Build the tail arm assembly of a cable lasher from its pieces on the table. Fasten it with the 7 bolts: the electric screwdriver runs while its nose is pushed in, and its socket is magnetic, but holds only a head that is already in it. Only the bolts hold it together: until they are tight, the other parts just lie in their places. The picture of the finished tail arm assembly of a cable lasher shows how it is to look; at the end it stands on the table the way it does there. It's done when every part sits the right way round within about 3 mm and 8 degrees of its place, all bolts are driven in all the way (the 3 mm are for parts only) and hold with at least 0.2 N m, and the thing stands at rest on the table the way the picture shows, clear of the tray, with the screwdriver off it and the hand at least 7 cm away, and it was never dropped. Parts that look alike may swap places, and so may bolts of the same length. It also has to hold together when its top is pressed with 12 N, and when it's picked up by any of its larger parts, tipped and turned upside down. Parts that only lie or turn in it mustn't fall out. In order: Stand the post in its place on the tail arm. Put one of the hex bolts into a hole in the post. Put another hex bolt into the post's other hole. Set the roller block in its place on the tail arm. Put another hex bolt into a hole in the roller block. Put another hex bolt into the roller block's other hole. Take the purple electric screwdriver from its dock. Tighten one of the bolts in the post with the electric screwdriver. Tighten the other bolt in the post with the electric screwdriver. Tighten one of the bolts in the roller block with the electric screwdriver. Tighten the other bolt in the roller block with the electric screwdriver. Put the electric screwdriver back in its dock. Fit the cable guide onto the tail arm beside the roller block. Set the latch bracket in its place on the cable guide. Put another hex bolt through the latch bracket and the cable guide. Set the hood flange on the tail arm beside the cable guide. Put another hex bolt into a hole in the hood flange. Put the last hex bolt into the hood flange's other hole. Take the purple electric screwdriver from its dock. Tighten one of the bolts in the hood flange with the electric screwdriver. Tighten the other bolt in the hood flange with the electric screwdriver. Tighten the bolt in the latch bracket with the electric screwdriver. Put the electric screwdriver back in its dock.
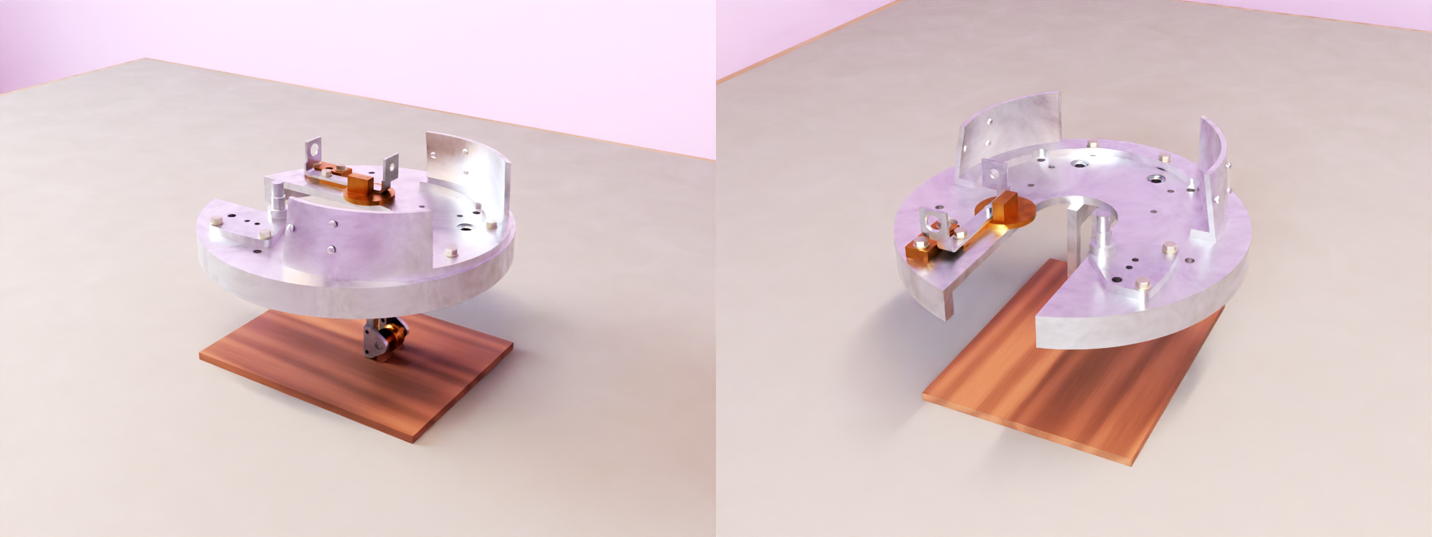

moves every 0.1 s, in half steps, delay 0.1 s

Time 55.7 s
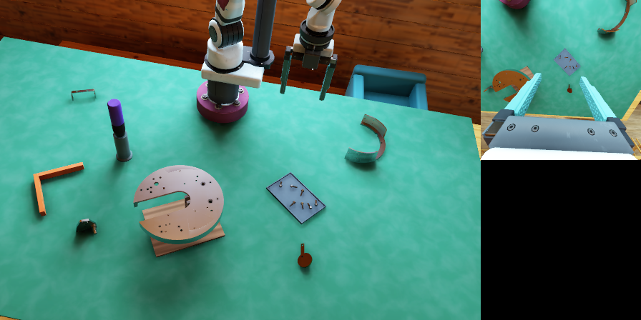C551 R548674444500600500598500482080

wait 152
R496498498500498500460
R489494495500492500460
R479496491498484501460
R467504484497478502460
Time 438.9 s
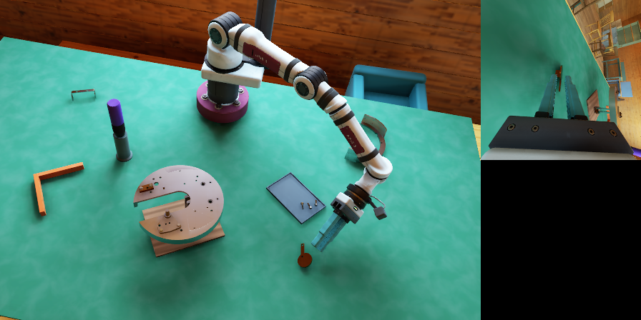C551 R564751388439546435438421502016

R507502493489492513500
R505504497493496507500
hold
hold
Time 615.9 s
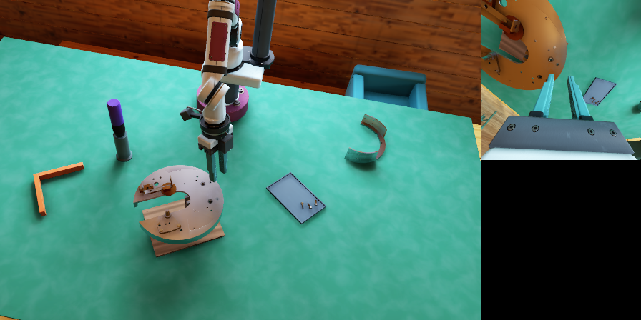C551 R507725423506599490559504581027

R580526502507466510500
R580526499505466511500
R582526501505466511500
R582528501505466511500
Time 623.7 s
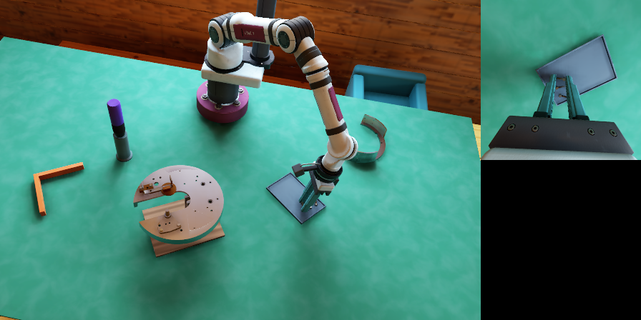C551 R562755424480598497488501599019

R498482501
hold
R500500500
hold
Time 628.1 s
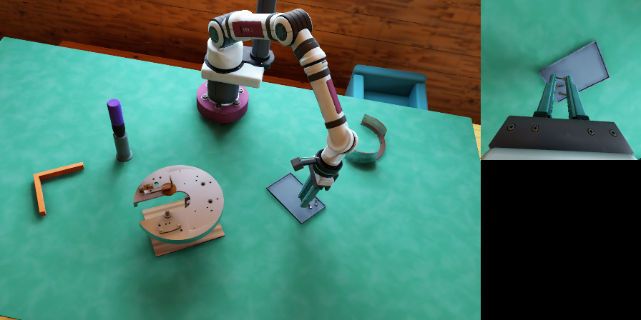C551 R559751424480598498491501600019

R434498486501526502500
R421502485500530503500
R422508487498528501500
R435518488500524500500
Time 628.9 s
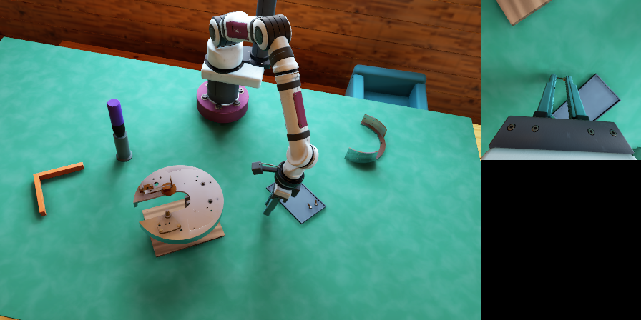C551 R536756419480598504522500598019

R500512500
R501510502
R500508500
hold
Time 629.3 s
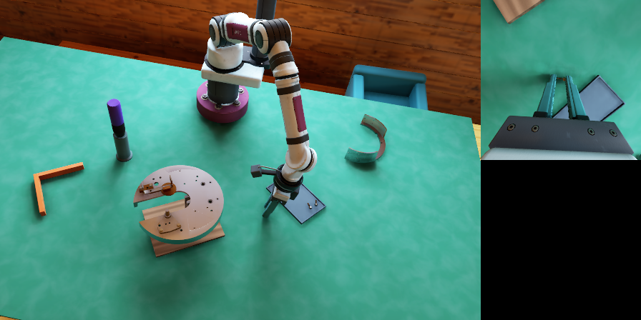C551 R536759419480598504522500598019

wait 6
R500500500500500500527
hold
hold
hold
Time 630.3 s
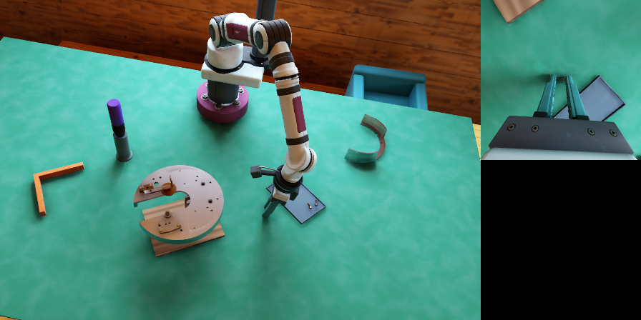C551 R536759419480598504522500598030

hold
hold
R503494500
R504482499
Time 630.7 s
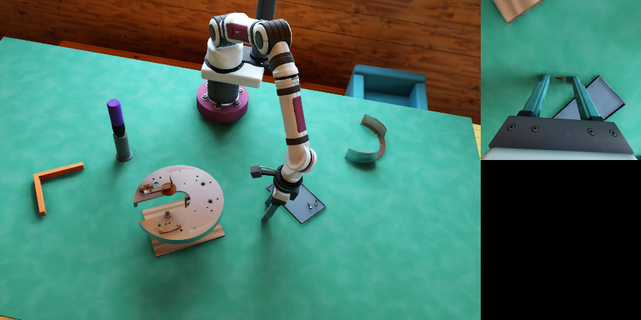C551 R536759419480598504522500598046

R506468498
R510456497
R510454497
R509460499
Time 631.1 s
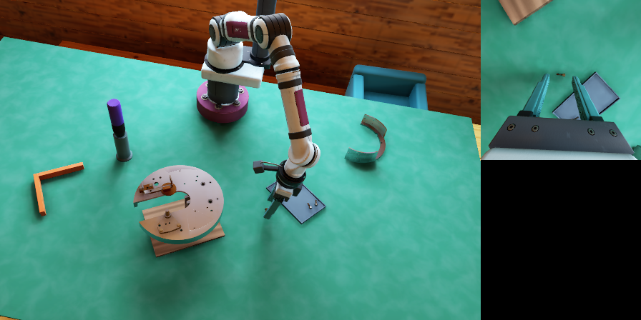C551 R538751418480598504521501598046

R506474498
hold
R500498500
hold
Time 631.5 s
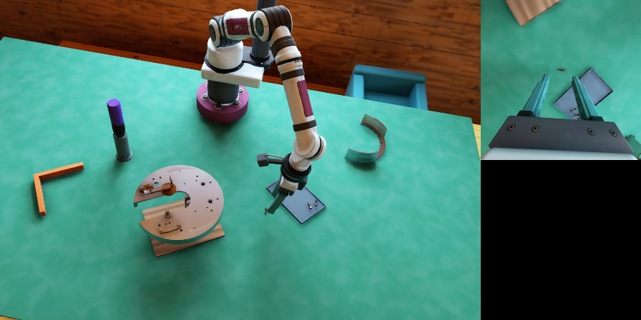C551 R539746418480598504522500598046

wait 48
R500500500500498500470
R498498501498494501500
R497498502496490505500
R498500504495482511500
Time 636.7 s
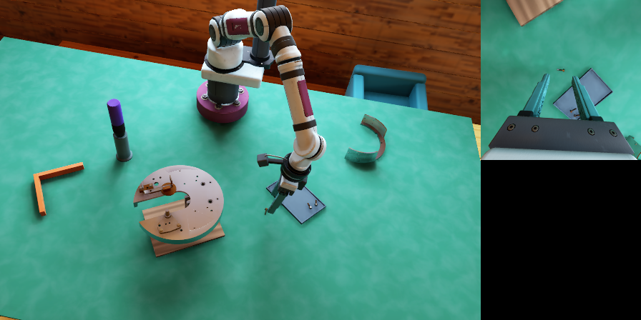C551 R539746418479598503519501598032

R498502504492476513500
R497502507490472514500
R495502506490470517500
R496504508490468520500
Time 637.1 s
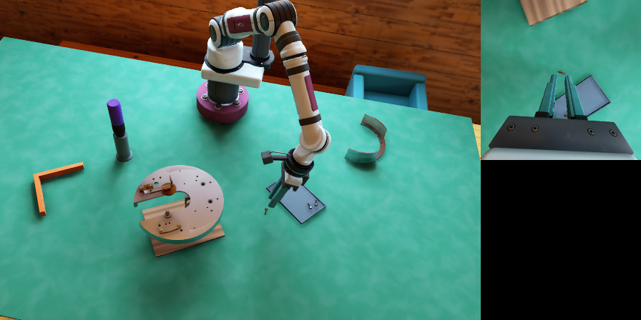C551 R538747420470595492500508600016

R497506507488468518500
R499504506490468517500
R498504504490468517500
R497504507490468517500
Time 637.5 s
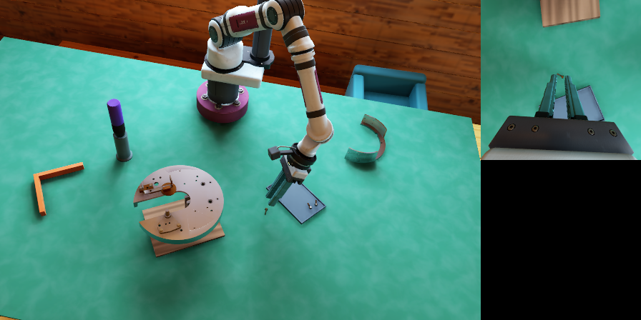C551 R537748421461589476475515596016

R497504507490468517500
R497504507488468518500
R499504506488468518500
R501504504490468517500
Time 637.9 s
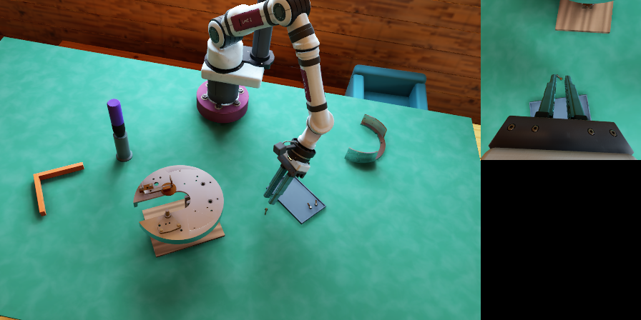C551 R536749423458581459451517585016

R501504504491468519500
R499506506491468519500
R499506506490470517500
R502504506487468517500
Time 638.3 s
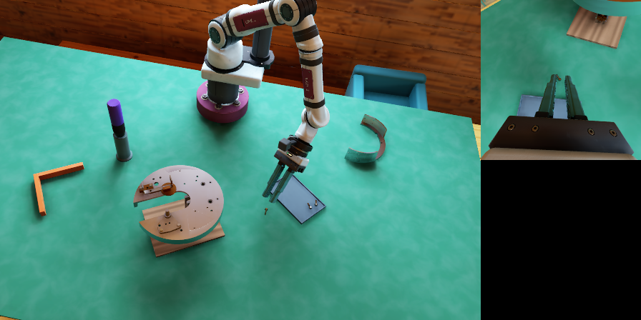C551 R536751424459572444430515570016

R502504506487468517500
R502506506490468517500
R503506505490468517500
R502506506488468518500
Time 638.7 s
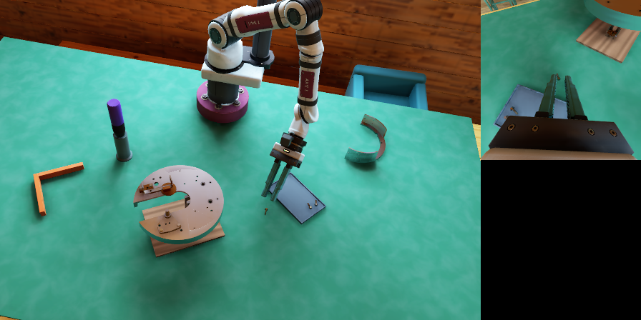C551 R536752425466562430414510551016

R502506506490470517500
R503506505490472514500
R503506505491476511500
R502506503494484509500
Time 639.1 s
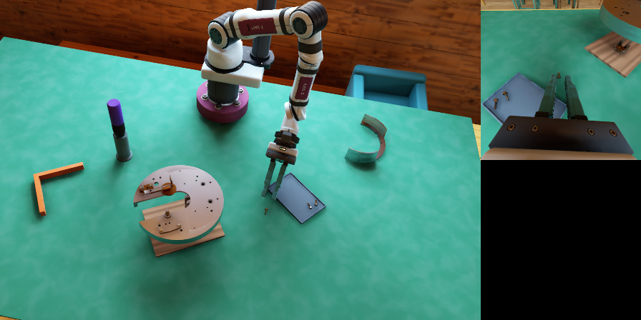C551 R536753426476553419405503530016

R501506502497490507500
R500504503500494503500
hold
hold
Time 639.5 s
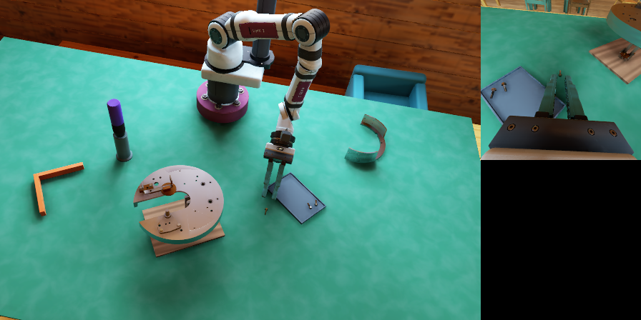C551 R536754427479550416403499523016

hold
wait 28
R500504493
R498512480498502501500
R496516473
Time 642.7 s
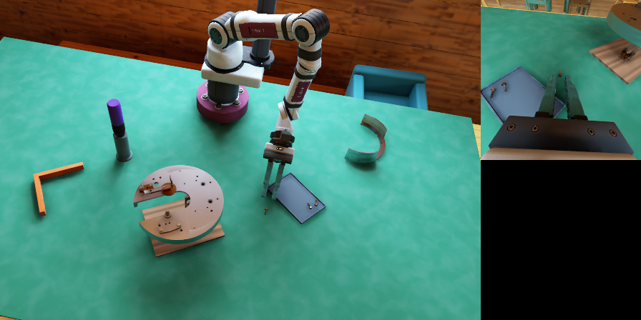C551 R536755426479550416403499524016

R494516475
R495512479
R497508485
R499506491
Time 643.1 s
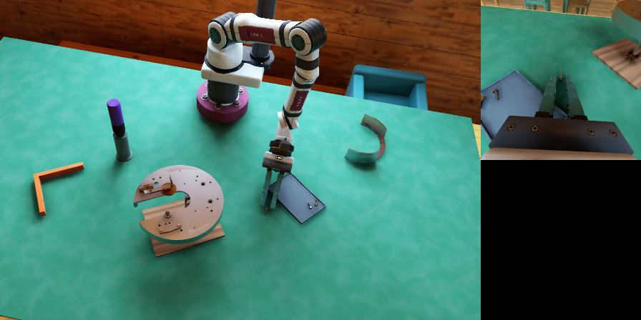C551 R535758420478550416403499525016

R499504491
R498504494
hold
hold
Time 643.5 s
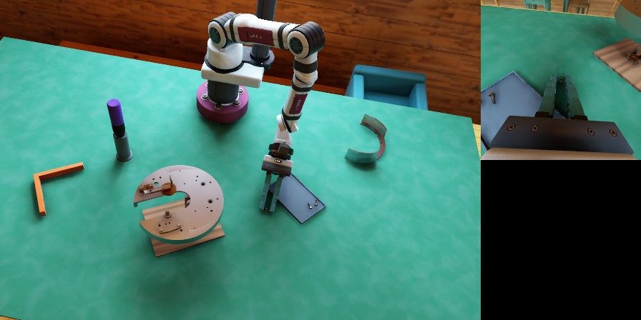C551 R535758419479550416403499524016

R499502498502500499484
hold
hold
hold
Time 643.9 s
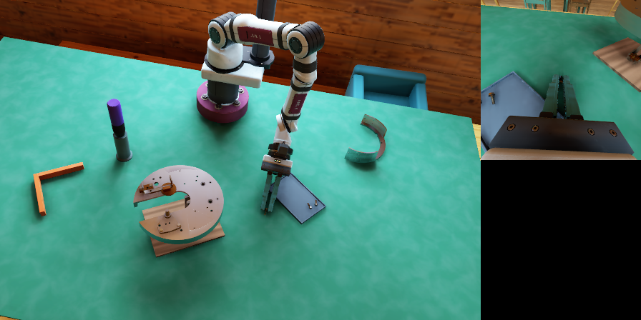C551 R534758419479550416403499524008

hold
R500502497500500500500
R500498497
R502490499
R500478500
R500470500
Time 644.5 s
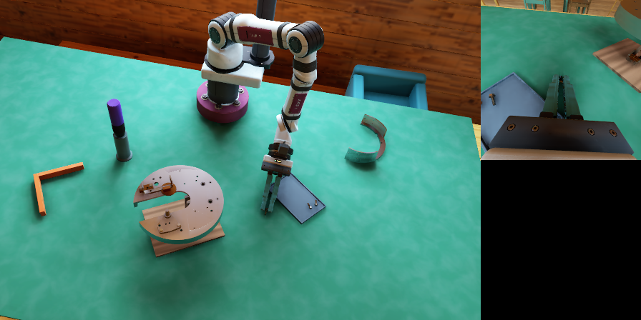C551 R534757419479550416403500524008

R500472500
R500484500
hold
hold
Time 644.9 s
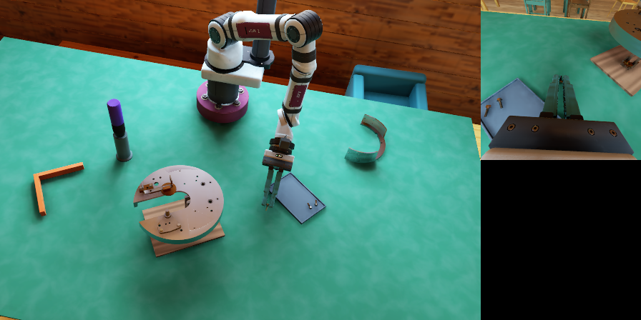C551 R534752419479550416403499524008

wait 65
R500498500
R497484500499504498500
R493468500497510495500
R487460499493516490500
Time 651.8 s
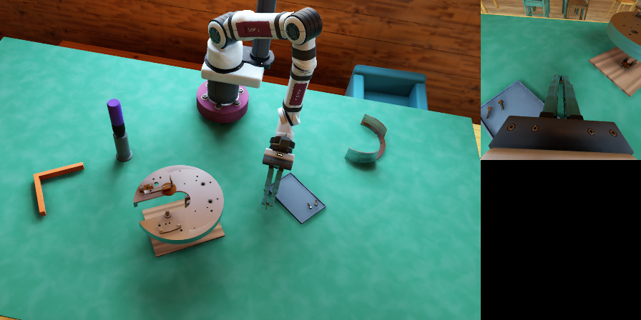C551 R534749419477550416404501527008

R482460498491522487500
R478462496487528485500
R476466497486530483500
R476470497484530482500
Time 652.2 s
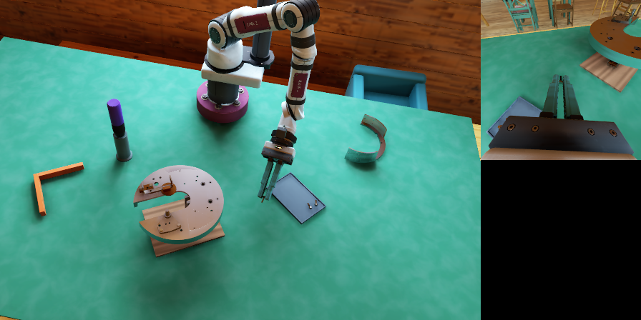C551 R530741419467546418411515544008

R474472499484532482500
R474474499486532483500
R476476497486530483500
R476478497484530482500
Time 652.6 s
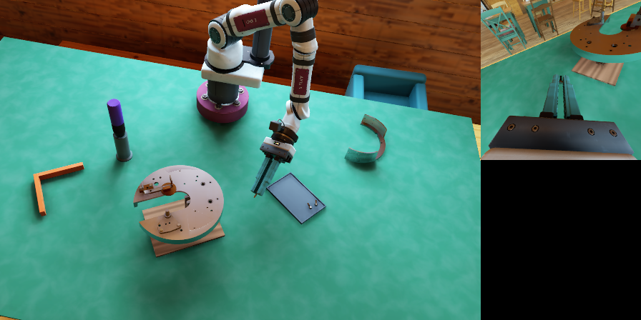C551 R525736418455543422427532560008

R477480499484530482500
R476482500483530483500
R476482500483530483500
R477482499483530483500
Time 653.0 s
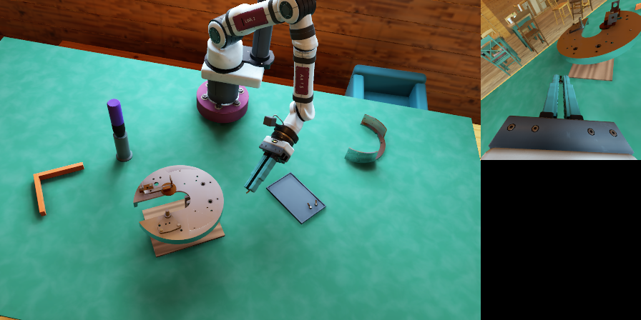C551 R521732418445541427444547568008

R477482499483530483500
R477482499483528483500
R476484500481528484500
R476486500481530484500
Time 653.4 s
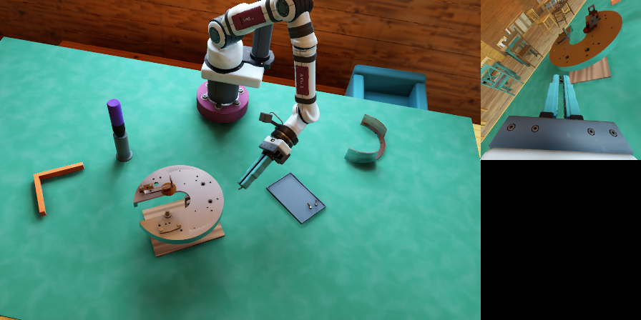C551 R515728417434540436469564571008

R477486499482530486500
R477486499482530486500
R478488501481528484500
R478488501481528484500
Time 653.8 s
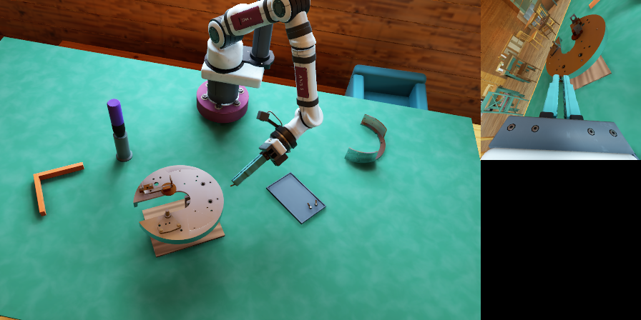C551 R511725417426540446493575566008

R477486499480528485500
R477488499480530485500
R478488501481530487500
R478490501481528487500
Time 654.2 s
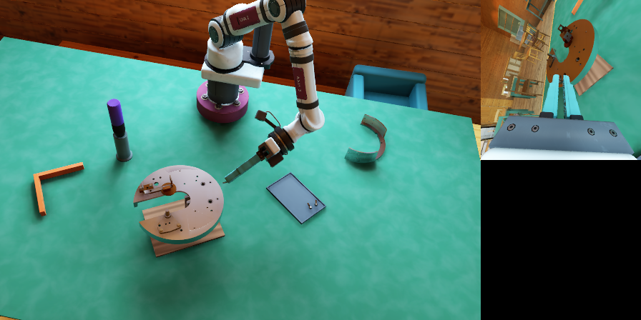C551 R506722417420542457515583553008

R478490501479528488500
R478490501479530488500
R480490500480530485500
R480492500478528486500
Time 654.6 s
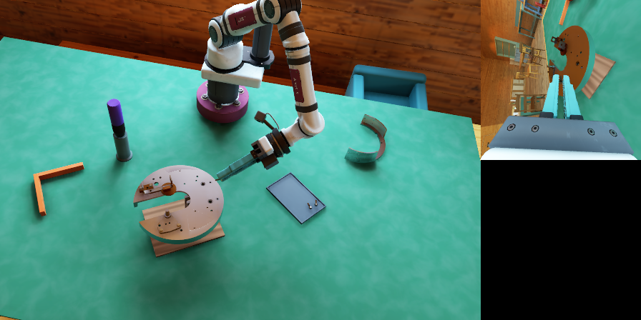C551 R502720416416545469534588535008

R478492501479528488500
R478492501479528488500
R480490500479528488500
R478492501479530488500
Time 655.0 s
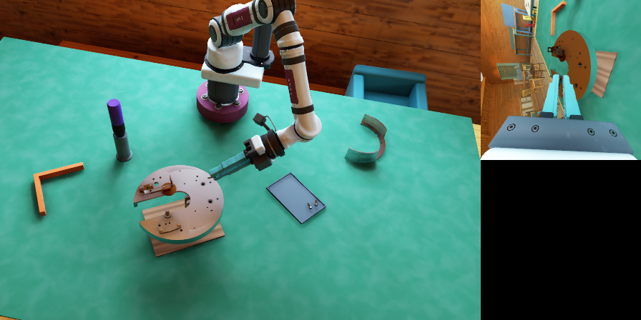C551 R497718416415548479547587512008

R480492500480530490500
R480492500479530491500
R481494501479530491500
R478494501479530491500
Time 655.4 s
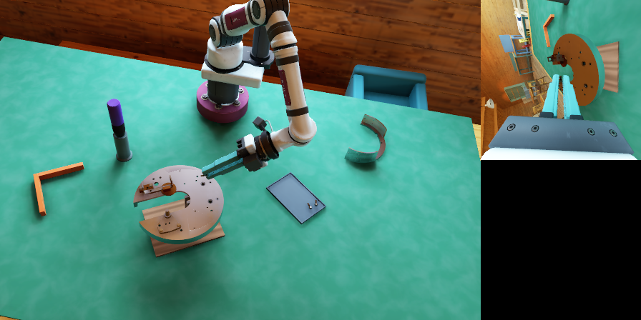C551 R493716416416553491554583487008

R480494500479528491500
R480496500477528489500
R480496500479530491500
R480496500480530490500
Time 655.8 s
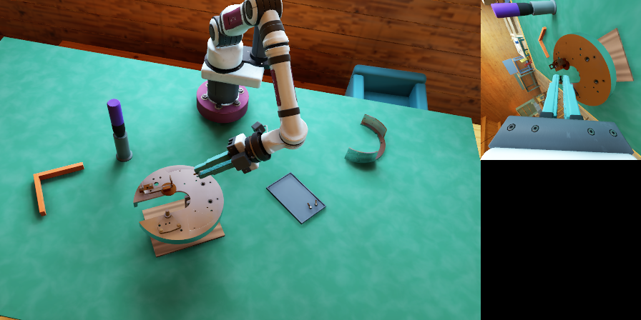C551 R488715415419559500554575463008

R480496500480530490500
R480496500479530491500
R480496500480530492500
R480496500480530492500
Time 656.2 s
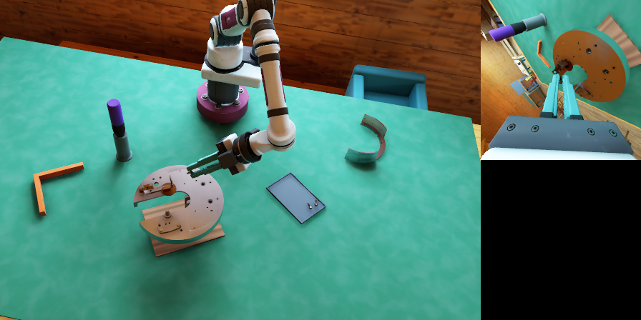C551 R484714415424564508549565443008

R479498498479530491500
R479498498479532491500
R479498498480532492500
R479498498480530492500
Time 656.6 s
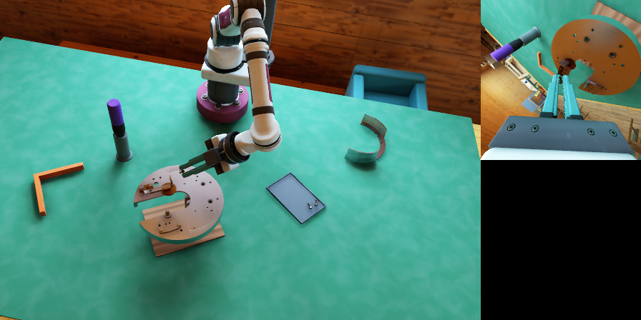C551 R479713415432572515535551421008

R480500500480530492500
R480500497480532492500
R480500497481532491500
R479502498481530491500
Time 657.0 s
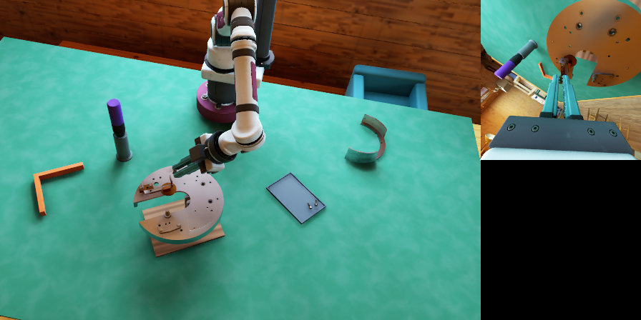C551 R475713414440577519520538410008

R479502498481530494500
R479502498481532494500
R479504498481532491500
R478504496481532491500
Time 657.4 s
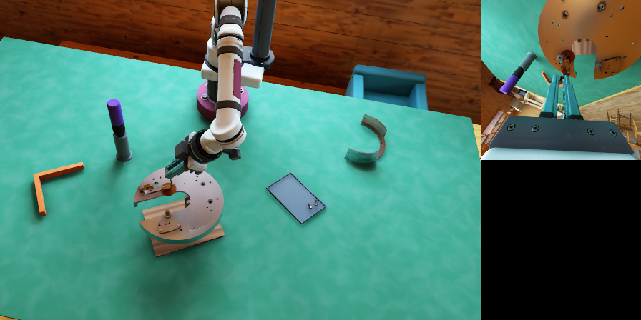C551 R470714414449583521500525403008

R478506496481532491500
R478510496480532492500
R478512496480532492500
R478518496483532493500
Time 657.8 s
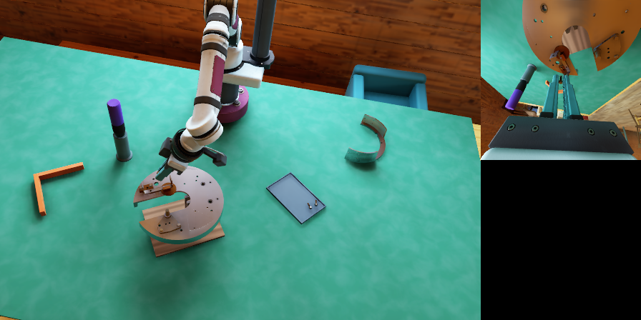C551 R464716414461590520474510404008

R478524496484530492500
R480534497485526493500
R486542498489520495500
R492540499493510497500
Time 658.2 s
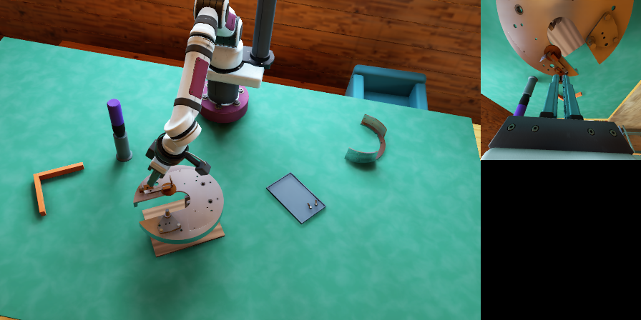C551 R460721413469593518457503410008

R497530500
R500516500
hold
hold
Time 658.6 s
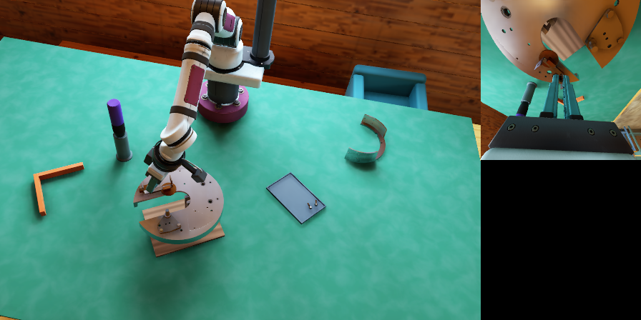C551 R459727413470594517455502411008

R500500500
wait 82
R500502500499500498500
hold
R498500501
R497502500
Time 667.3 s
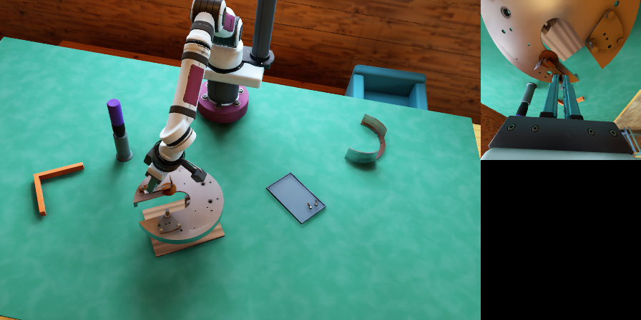C551 R459727413471594516455501411008

R499506498
R500508500
R500506500
R500504500
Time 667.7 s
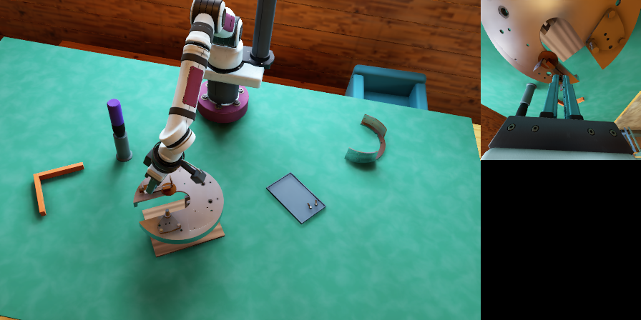C551 R459728413471594516455502411008

R500504500
R500504500
R500504500
hold
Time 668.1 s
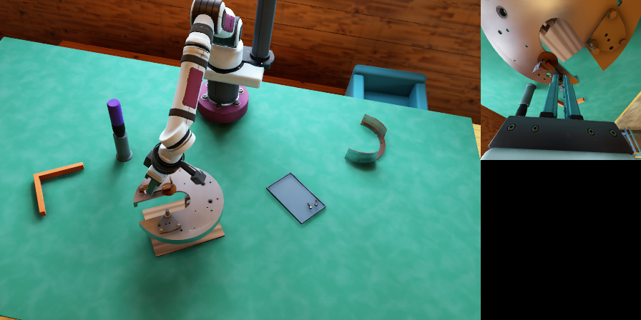C551 R459729413471594516455501411008

hold
R500500500
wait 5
R500502500
hold
hold
R500500500500500500515
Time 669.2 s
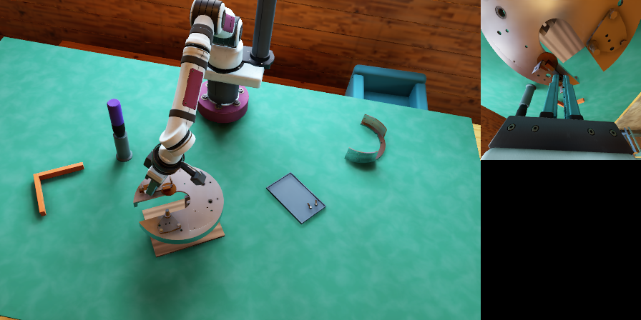C551 R459730413471594516455501411008

R500500500500500500508
hold
hold
hold
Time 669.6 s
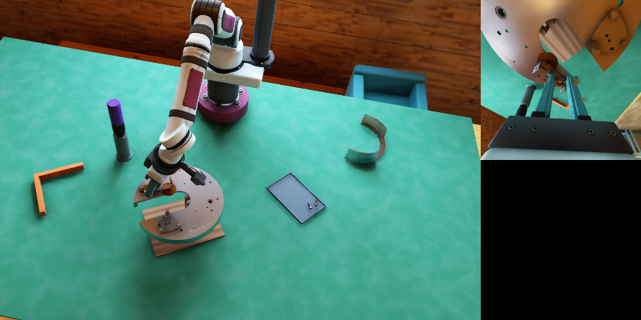C551 R459730413471594516455501411016

hold
R502496499
R505484497
R509472496
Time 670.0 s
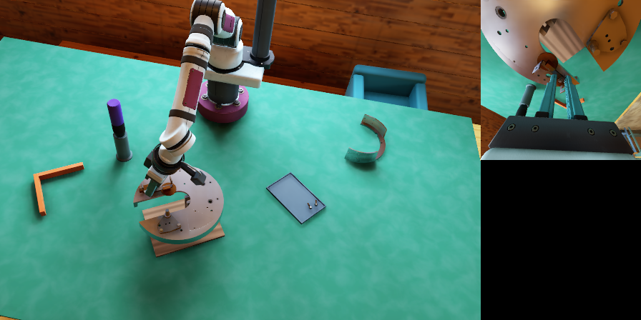C551 R459729413471594516455502411016

R513464493
R511464495
R508478497
hold
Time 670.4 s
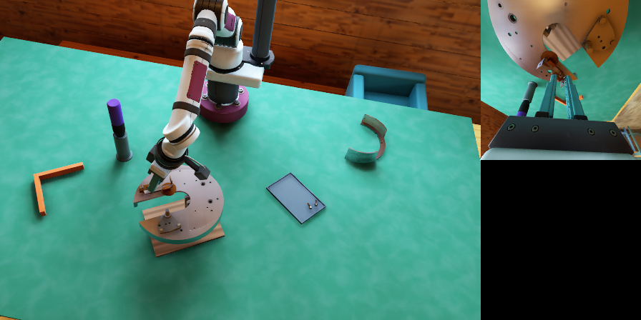C551 R462722412471594516455501411016

hold
hold
hold
hold
